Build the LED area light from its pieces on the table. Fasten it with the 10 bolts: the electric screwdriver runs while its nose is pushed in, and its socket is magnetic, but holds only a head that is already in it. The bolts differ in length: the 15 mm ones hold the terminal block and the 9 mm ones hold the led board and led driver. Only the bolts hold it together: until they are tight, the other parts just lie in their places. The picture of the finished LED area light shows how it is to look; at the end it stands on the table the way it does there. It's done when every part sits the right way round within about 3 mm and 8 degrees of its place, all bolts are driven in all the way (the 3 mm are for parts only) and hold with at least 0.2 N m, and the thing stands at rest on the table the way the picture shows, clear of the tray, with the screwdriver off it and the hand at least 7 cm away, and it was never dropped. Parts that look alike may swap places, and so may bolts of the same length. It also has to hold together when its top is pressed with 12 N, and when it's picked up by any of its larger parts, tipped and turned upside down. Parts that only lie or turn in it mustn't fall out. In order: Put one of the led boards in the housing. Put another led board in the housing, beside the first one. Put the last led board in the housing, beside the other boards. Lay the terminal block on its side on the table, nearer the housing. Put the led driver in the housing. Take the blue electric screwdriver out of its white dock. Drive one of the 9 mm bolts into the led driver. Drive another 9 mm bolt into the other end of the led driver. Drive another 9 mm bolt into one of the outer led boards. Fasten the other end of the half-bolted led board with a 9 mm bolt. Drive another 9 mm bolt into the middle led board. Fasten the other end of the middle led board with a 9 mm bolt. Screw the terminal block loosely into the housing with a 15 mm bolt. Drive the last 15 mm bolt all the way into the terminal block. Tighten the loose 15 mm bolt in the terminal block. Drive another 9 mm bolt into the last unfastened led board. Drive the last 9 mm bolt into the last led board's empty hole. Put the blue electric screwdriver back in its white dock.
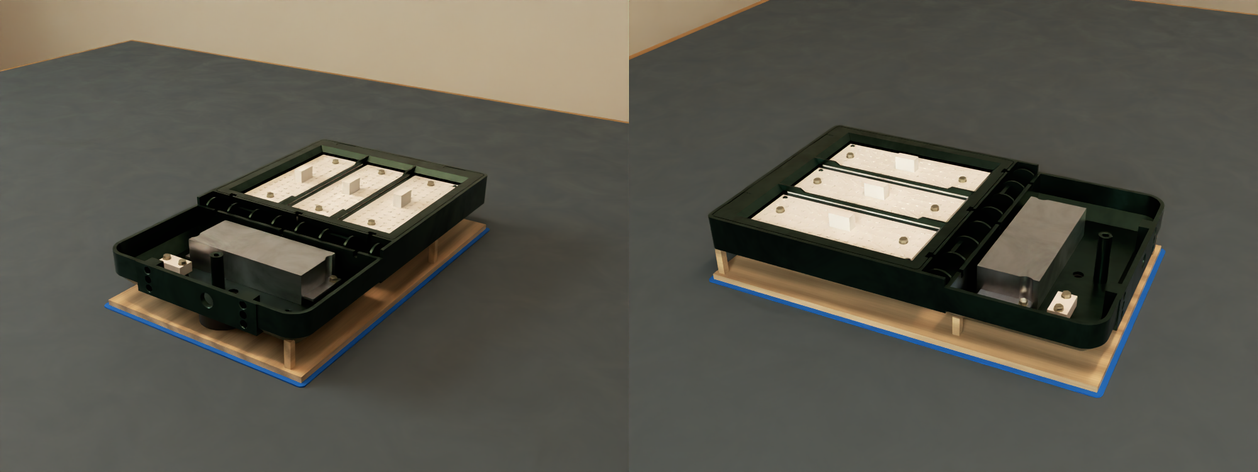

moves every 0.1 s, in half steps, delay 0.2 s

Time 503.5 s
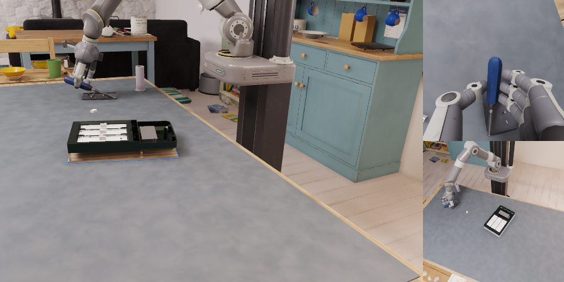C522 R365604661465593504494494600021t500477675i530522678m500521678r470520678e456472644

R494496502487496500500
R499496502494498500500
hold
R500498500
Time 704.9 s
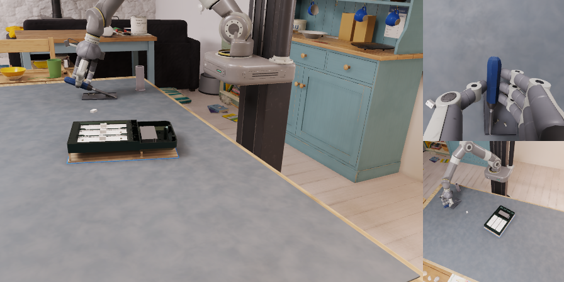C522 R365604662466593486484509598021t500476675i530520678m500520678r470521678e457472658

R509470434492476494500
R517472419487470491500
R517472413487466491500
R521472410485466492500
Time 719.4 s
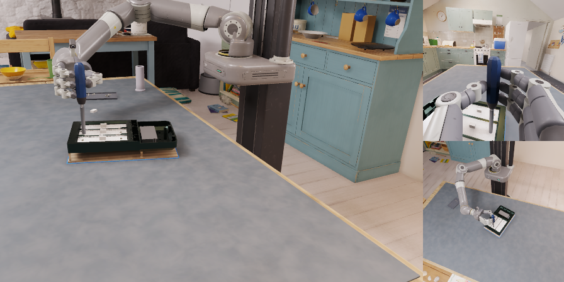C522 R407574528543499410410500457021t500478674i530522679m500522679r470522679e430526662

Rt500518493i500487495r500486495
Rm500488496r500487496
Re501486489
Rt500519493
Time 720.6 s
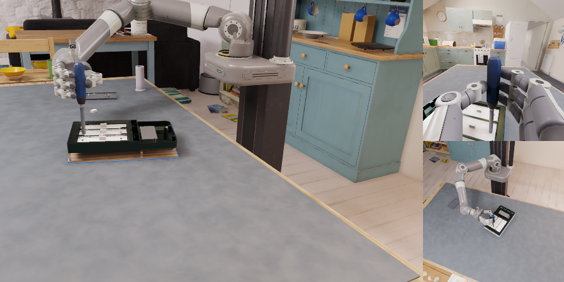C522 R406574528543499410410500457021t500476675i530520678m500521678r470521678e430524660

hold
hold
Rt500518493
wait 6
R500506500
R502502499
R502498499
R502498499
Ri500489496
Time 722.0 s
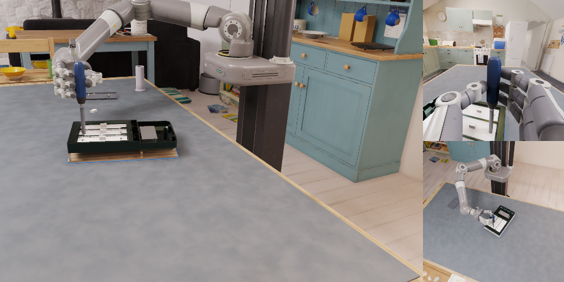C522 R406573528543500410410500457021t500476675i530520678m500521678r470521678e430523661

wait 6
R500504500t500517494i500490497m500490497r500489497
Rt500508498i500495499m500495499r500495499
Rt500499500i500501500m500501500r500501500
Rt500498500i500502500m500502500r500502500
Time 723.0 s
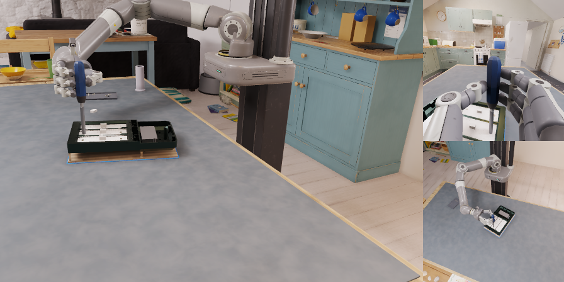C522 R406573528543500410410500457022t500476675i530521678m500521678r470521678e430523661

Rt500497500i500503500m500503500r500503500
Rt500497500i500504500m500504500r500504500
Rt500495500i500505500m500506500r500506500
Rt500497500i500505500
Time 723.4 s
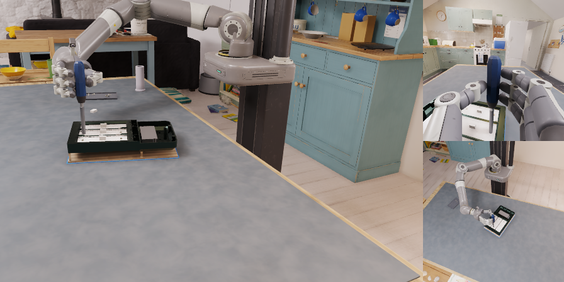C522 R406574528543500410410500457028t500473676i530524678m500524679r470524679e430523661

hold
Rt500499500
hold
hold
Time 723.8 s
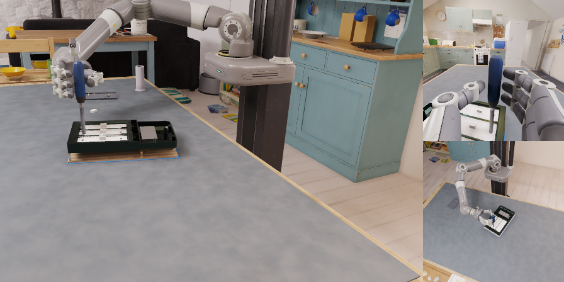C522 R407574528543500410410500457036t500470676i530528678m500529679r470529679e430523661

hold
hold
hold
hold
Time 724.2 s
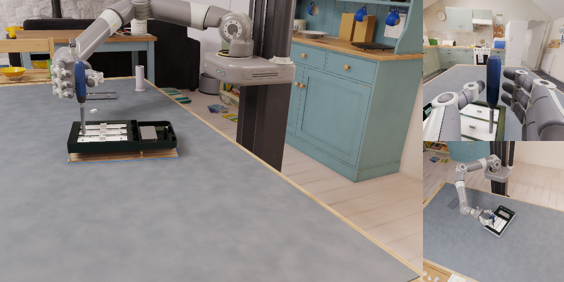C522 R407574528543500410410500457036t500470676i530528678m500529679r470529679e430523661

hold
hold
hold
hold
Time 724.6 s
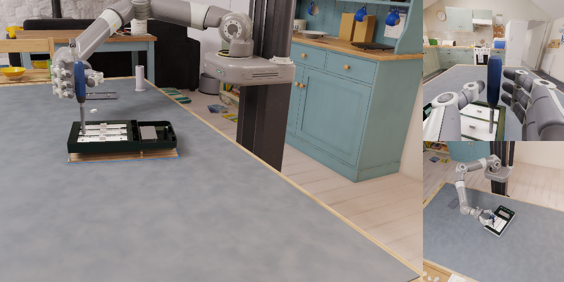C522 R407574528543500410410500457036t500469676i530529678m500529679r470529679e430523661

hold
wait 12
Rt500501500i500499500m500499500r500498500
R499500498500494500500
R497498497500484500500
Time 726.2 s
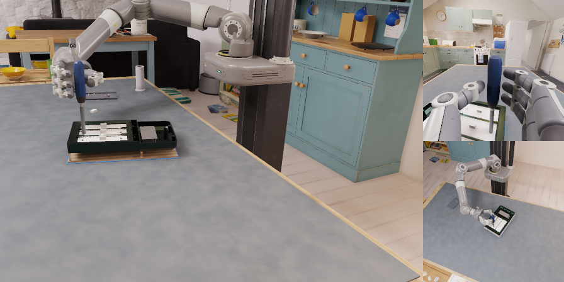C522 R407574528543500410410500457036t500470676i530528678m500529679r470529679e430523661

R496500495501484502500
hold
hold
hold
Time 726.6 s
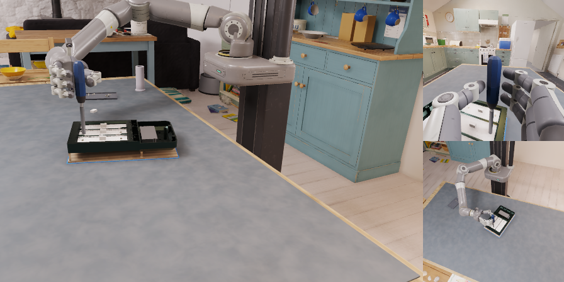C522 R406574527551501414414500449035t500470676i530528678m500528678r470527679e429525655

hold
hold
hold
hold
Rt500501500i500499500m500499500
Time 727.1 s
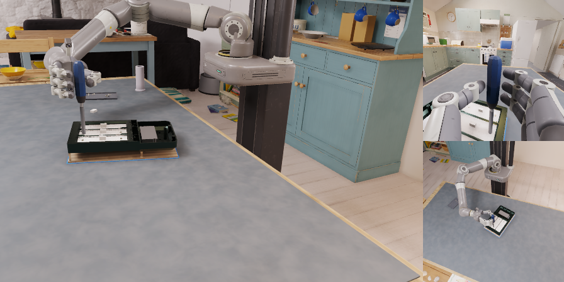C522 R406573527551501414414500449034t500470676i530528678m500528678r470527679e429525655

R500498500
hold
R499498498
Rr500499499
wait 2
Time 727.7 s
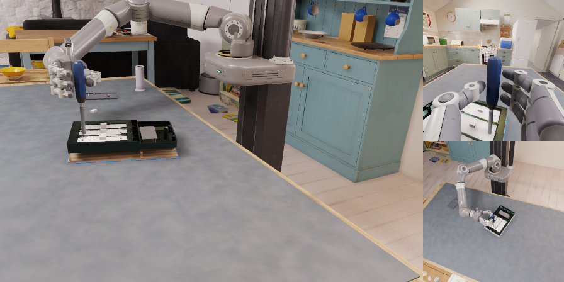C522 R406573527551501414414500449033t500471676i530527678m500527678r470526678e429524655

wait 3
Rt500501500i500498500m500497500r500499500
Rt500505500i500495500m500494500r500496500
Ri500495500
Rt500505500i500495500m500494500r500496500
Rt500501500i500495500m500494499r500496500
Rt500499500i500499500m500499500r500496501
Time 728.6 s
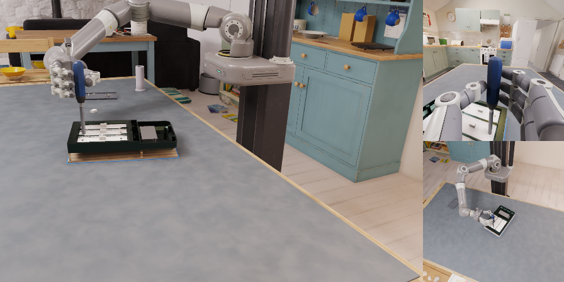C522 R406573527551501414414500449025t500474676i530523678m500522679r470523678e429525655

Rm500500499r500496500
Rt500508498i500497499m500496499r500499500
Rt500516494i500492497m500491497r500495497
Rt500523491i500488496m500488496r500492496
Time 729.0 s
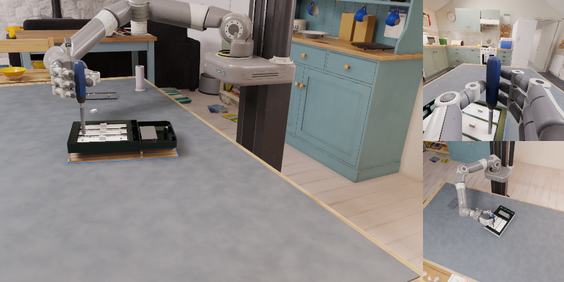C522 R406573527551501414414500449025t500473676i530521678m500521678r470520679e429524655

Rm500488496r500490496
hold
Rm500488496
hold
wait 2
